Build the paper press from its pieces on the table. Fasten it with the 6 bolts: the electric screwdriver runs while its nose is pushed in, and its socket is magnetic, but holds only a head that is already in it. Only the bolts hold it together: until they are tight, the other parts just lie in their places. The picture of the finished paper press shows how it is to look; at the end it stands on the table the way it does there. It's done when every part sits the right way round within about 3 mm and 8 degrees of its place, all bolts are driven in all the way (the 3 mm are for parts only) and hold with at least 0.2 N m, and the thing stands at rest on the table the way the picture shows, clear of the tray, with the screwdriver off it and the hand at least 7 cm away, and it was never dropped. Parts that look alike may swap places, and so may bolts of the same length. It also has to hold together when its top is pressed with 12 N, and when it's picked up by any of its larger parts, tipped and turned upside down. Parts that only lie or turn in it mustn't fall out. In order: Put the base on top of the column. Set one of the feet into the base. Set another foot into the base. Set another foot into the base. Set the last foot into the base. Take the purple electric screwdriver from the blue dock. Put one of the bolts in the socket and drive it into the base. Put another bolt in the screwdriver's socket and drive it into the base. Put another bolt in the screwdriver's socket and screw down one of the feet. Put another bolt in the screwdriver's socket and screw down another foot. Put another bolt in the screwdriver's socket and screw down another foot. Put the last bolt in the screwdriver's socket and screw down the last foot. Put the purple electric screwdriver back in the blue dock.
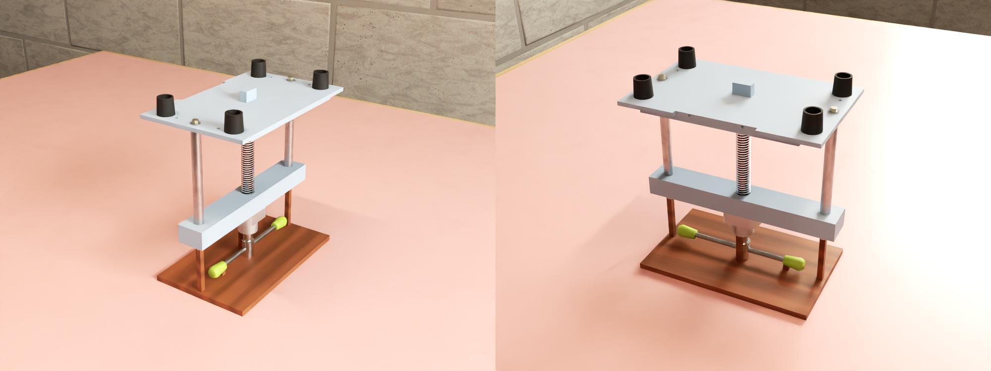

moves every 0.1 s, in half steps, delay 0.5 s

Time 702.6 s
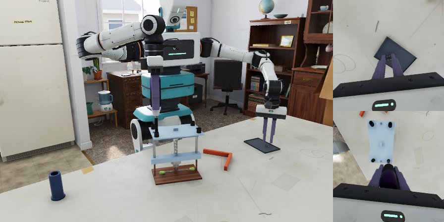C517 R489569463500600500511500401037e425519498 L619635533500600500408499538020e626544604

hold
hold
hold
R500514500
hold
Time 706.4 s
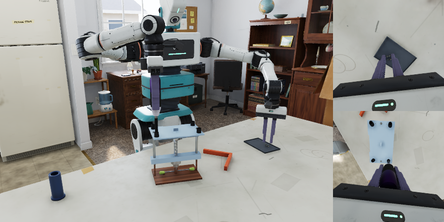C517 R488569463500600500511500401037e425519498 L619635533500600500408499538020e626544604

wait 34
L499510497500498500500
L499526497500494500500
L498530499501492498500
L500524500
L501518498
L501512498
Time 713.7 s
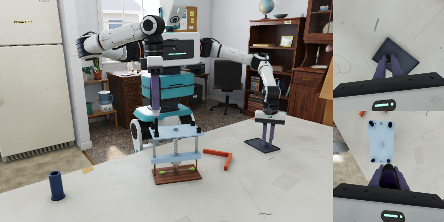C517 R489569463500600500511500401037e425519498 L618642533500600500406500535016e625546603

hold
L501504498
hold
hold
hold
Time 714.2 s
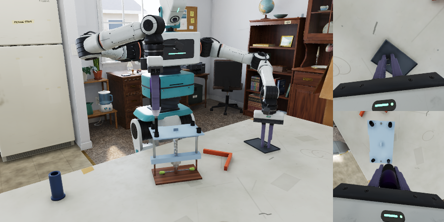C517 R488569463500600500511500401037e425519498 L617642532500600500406500535016e625546602

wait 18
L500500500500500500515
L500500500500500500504
hold
L499490497500496500500
L498472499500488500500
L497470501500472500500
L499486502500454500500
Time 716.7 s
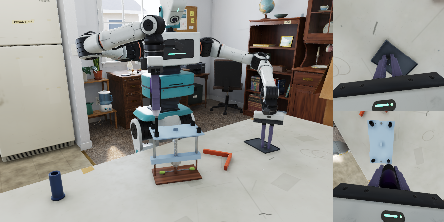C517 R488569463500600500511500401037e425519498 L617642532500600500406500535016e625546602

L500496500500442500500
L497498501501438503489
L497498501499438502500
L499498502500438500500
L497500501500436500500
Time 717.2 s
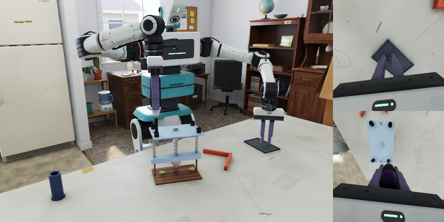C517 R488569463500600500511500401037e425519498 L616637532501600500401501514020e626544603

L497500501500436500500
L497498501500438500500e503496499
L498496499500438500500
L498496499500438500500
L497498501502442501500
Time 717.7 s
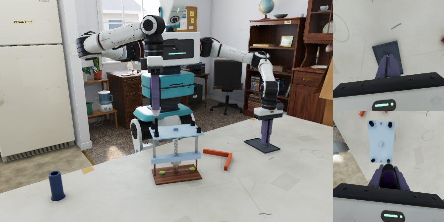C517 R488569463500600500511500401037e425519498 L616636533500600500410500456008e626545604

L497500501502454501500
L500500500500468500500
L500500500500480500500
L500500500500488500500
hold
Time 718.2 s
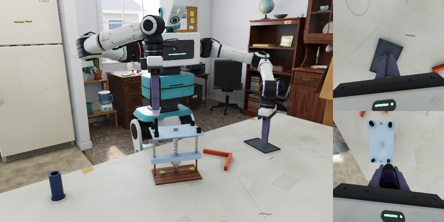C517 R488569463500600500511500401037e425519498 L616635534500600500449500414008e626545605

hold
hold
hold
hold
hold
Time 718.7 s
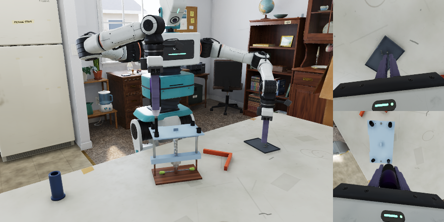C517 R488569463500600500511500401037e425519498 L615635535500600500466500406008e626545605

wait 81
L500504500
L500516500
L499528502
L497528501
L498522499
L500516500
L500510500
L501506498
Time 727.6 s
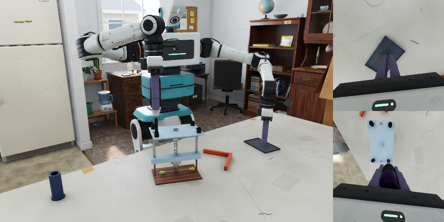C517 R488569463500600500511500401037e425519498 L615637535500600500465500406008e626547605

L501504498
hold
L501504498500498500492
hold
L501504498500500500500
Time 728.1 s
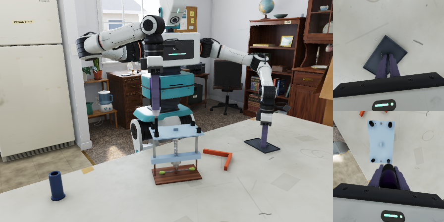C517 R489569463500600500511500401037e425519498 L615642535500600500465500406008e625549605

R500516500
hold
hold
hold
hold
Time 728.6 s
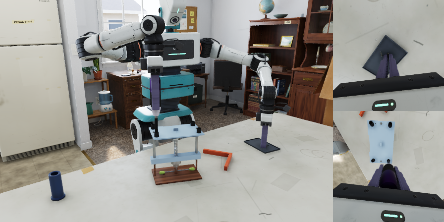C517 R488569463500600500511499401037e425519498 L615642535500600500466500406002e625549605

hold
hold
hold
hold
hold
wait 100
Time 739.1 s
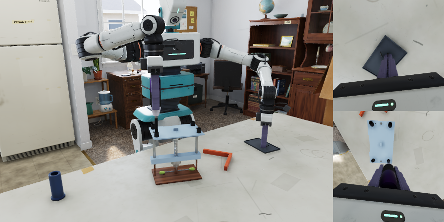C517 R488569463500600499511499401037e425519498 L615642535500600500466500406002e625549605

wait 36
R500512500 L500498500
R500494500 L500476500
R502474501 L496454499499506502500
R501464503 L480446497496524511500
R504454506e505468504 L463454495492542523500
R524450523e511456504 L455464495488550528500
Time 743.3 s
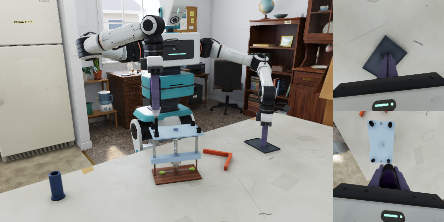C517 R488569463500600500511500401037e425519498 L615642535500600500466500406002e625549605

R544452543e521450505 L451474493486554527500
R561458560 L450478493482556527500
R570464567e540466501 L450476493480554527500
R574468573e543456505 L452474491478552526500
R573472575 L451476493475552527500
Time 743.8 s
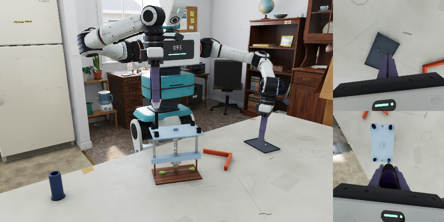C517 R491560465501600500511500401037e427513498 L608630534486599496443489419002e627544609

R573478575e551470505 L451474495472552526500
R573484575 L451474495468550525500
R573494575 L453472494464548523500
R575502576501500498500 L453472494462546525500
R573510575 L453472494460544524500
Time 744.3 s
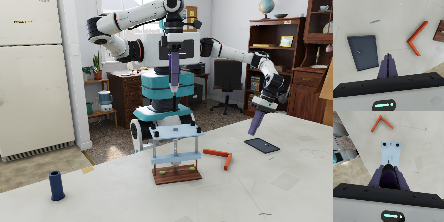C517 R509550483500600500511500401037e439502499 L595623531459591491418459461002e627546611

R572518572 L451472493458542523500
R572524572e567496515 L453472494456540523500
R572526572 L453472494454536522500
R569526569 L453470494450534522500
R560526564 L455470495448532522500
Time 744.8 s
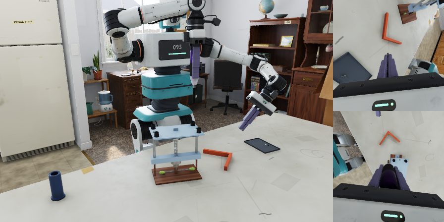C517 R529550504500600500511500401037e456497501 L581616529435575487424437516002e626551613

R540526542 L455470495448530522500
R520526522 L455470495446526521500
R508518507 L456470493444522520500
R501510503 L456470493444520520500
R500504500 L459470496446518519500
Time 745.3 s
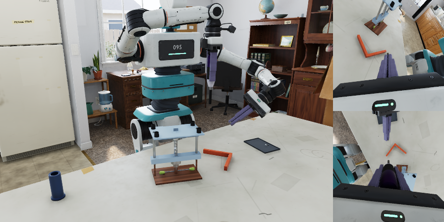C517 R548558523500600500511500401037e475498506 L568607527416552484452443567002e624559613

L463474497451514519500
L473480499463510514500
L483488500476506508500
L490492499485504505500
L494496498
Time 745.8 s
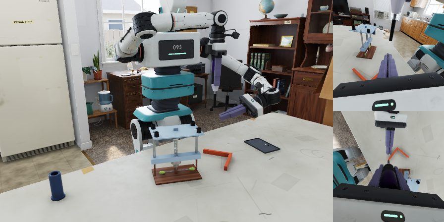C517 R551563526500600500511500401037e478500506 L556598526405526483477480595002e618569613

L498498499497500501500
L499500502498500499500
hold
hold
hold
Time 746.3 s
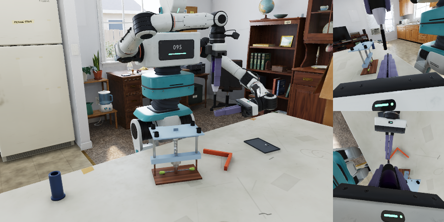C517 R551563526500600500511500401037e478500506 L551595525402514484483499599002e615573611

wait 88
R501502504
R504506508
R504508508
R504504506 L500498500
hold
R501500503
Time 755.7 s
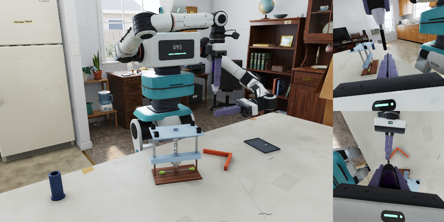C517 R551563526500600500511500401037e478500506 L551595526402514484483500599002e615573612

hold
R500500500
hold
R500500500
R500500500
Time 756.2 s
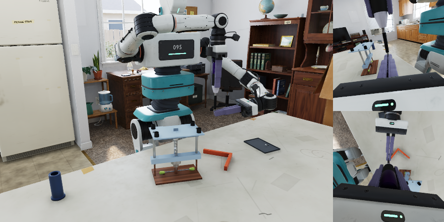C517 R552564527500600500511500401037e480501507 L551595526402514484483500599002e615573612

R500500500
R500500500
hold
R500500500501500498500
hold
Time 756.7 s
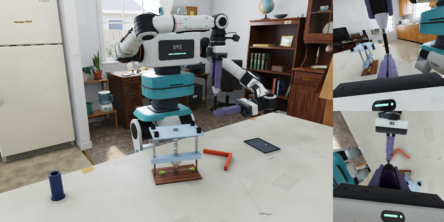C517 R552565527500600500511500401037e480501507 L551595525402514484483500599002e615573612

hold
R501500503500500500500
hold
hold
R500498500
hold
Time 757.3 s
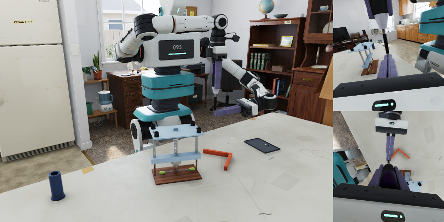C517 R552565527501600501511501401037e479501506 L551595526402514484483500599002e615573612

hold
R500500500
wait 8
R502502501
hold
hold
hold
hold
hold
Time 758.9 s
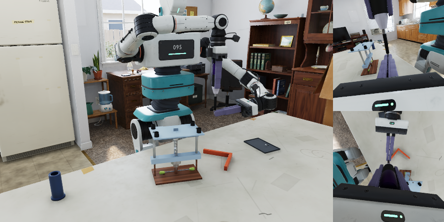C517 R552565527500600501511501401037e480501507 L551595526402514484483500599002e615573612

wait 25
R500500500501498498500
R500500500501482498500
R500500500501460498500
R502500501500448500500
R502500501500448500500
R502500501501448498500
R500500500501446498500
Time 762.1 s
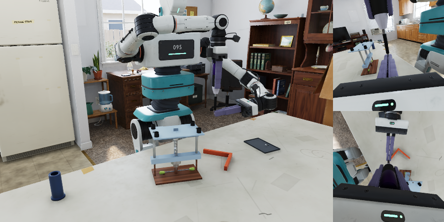C517 R552565527500600501514501401037e480501506 L551595526402515484483500599002e615573612

R500500500501446498500
R500500500500446500500
R500500500500448500500e500504500
R500500500502448501500 Le503496499
R500500500500446500500
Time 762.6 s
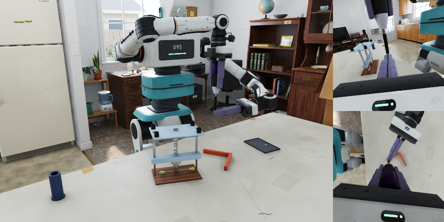C517 R552565527500600501558501418037e480504506 L552595526402515484483500599002e615573612

R502500501500448500500
R499500502500466500500
R500498500500486500500
hold
R500498500
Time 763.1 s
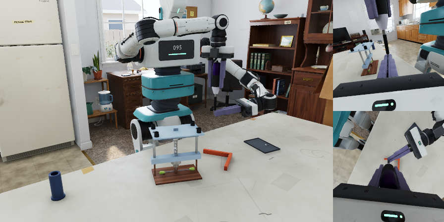C517 R551566526499600501590501457037e481506505 L551594525402514484483500599001e615573611

hold
hold
hold
hold
hold
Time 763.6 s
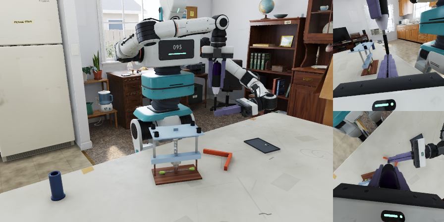C517 R551566526499600501597501477037e481507505 L551595526402514484483500599002e615573611

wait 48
L500500500500500500514
L500500500500500500510
hold
hold
hold
hold
R498494499500502500500 L504500501
R493478491500508500500 L522498504
R484462479500518500500 L546498508499500496500
R465466454500536500500 L566508513500502483500
R448480433500554500500 L577524517498504470500
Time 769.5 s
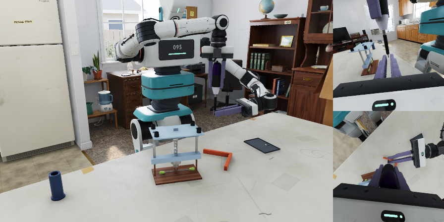C517 R551566526499600501597501477037e481507505 L551595525402514484483500599012e615573611

R439486421501562498500 L578540515497506454500
R437486420500564500500 L576552514497506444500
R436486422499564502500 L577554517496508439500
R438486425500562500500 L581554518496510439503
R443486429500558500500 L581552516498510440500
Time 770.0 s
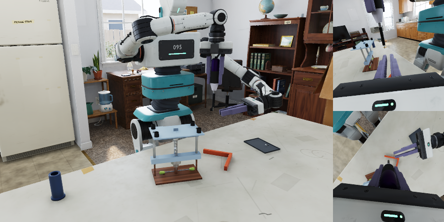C517 R546560519500600501590501457037e473504502 L563596528404522484484502599012e619568613

R448490437500552500500e452492498 L581552516500512441500
R465504456497536501500 L584550515501514439500
R483516477497520501500 L584548515502514439496
R494516492 L584546515504514440500
R499510497 L583546517504514442500
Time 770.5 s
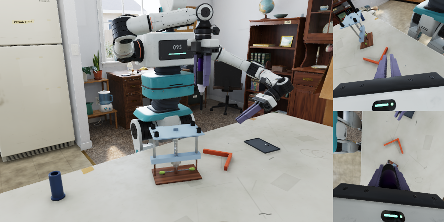C517 R529557498501600501550501414037e454504498 L584610532427568489495511599012e625557615

L576544514504514448506
L562544511505510457500
L537540505503506473500
L514534503
L504522501
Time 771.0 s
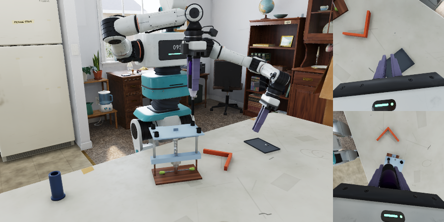C517 R523560490500600500528500404037e450504498 L609625537479598498515505599014e626552614

L502512501
hold
L499502502
hold
hold
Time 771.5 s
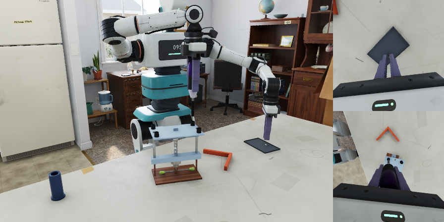C517 R523560490500600500529500404037e450504498 L618635538500600501521499598011e625554612

hold
hold
hold
hold
hold
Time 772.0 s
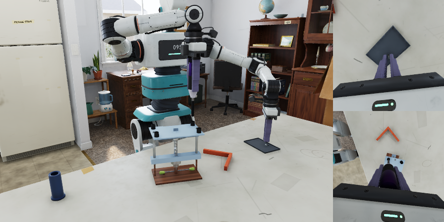C517 R523560490500600500529500404037e450504498 L618636538499600501521499598011e625554612

hold
hold
hold
hold
hold
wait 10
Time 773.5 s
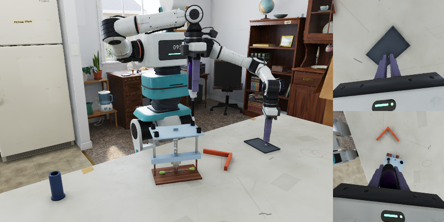C517 R523560490500600500529500404037e450504498 L618636538499600501521499598011e625554612

hold
hold
hold
hold
hold
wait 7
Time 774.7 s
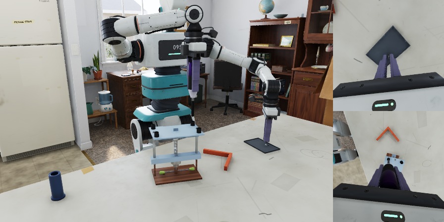C517 R523560490500600500529500404037e450504498 L618636538499600501521499598011e625554612

hold
hold
hold
hold
hold
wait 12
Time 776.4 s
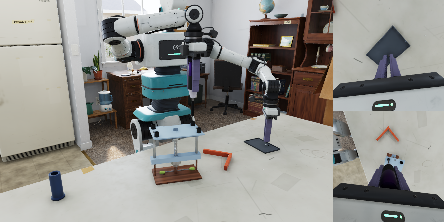C517 R523560490500600500529500404037e450504498 L618636538499600501521499598011e625554612

hold
hold
hold
hold
hold
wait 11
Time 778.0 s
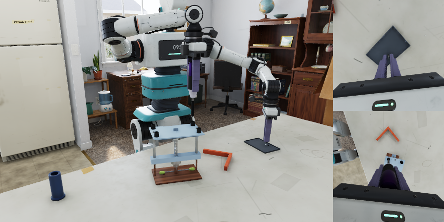C517 R523560490500600500529500404037e450504498 L618636538499600501521499598011e625554612

hold
hold
hold
hold
hold
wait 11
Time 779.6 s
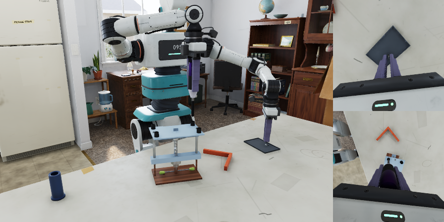C517 R523560490500600500529500404037e450504498 L618636538499600501521499598011e625554612

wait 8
R499502502
R501508503
R502512501
R502512501
R500508500
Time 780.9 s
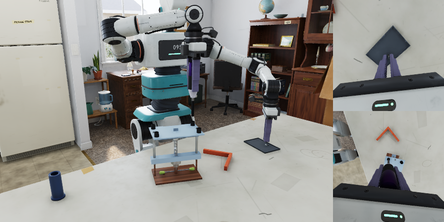C517 R523560490500600500529500404037e450504498 L618636538499600501521499598011e625554612

R500504500
R500502500
R499502502
R499502502
hold
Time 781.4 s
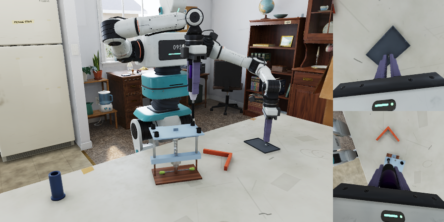C517 R523563490500600500529500404037e450506497 L618636538499600501521499598011e625554612

R500500500
R500500500
R500500500
hold
hold
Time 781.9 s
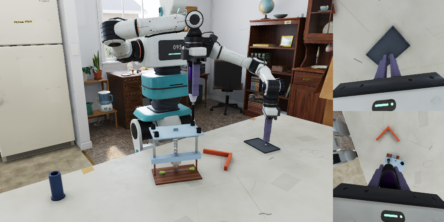C517 R523564490500600500529500404037e449506497 L618636538499600501521499598011e625554612

R500500500
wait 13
R498496499
hold
hold
R502498501
R502500501
R500502500
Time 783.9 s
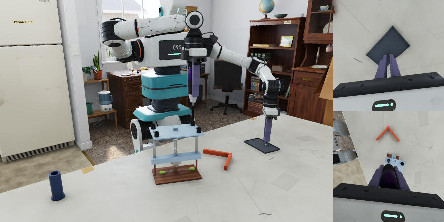C517 R523565490500600500529500404037e449506497 L618636538499600501521499598011e625554612

hold
hold
hold
hold
hold
